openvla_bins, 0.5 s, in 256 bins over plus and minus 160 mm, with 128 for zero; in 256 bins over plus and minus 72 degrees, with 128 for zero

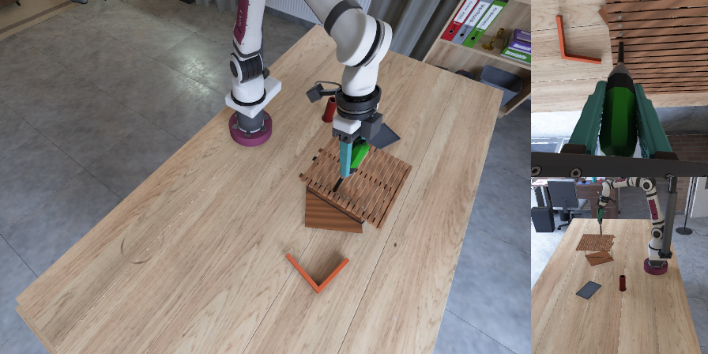R 183 -26 499, 20 65 73, 71 -61 35, 31. Camera 725, 0 -50 -87

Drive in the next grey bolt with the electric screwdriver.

128 128 128 128 128 128 1
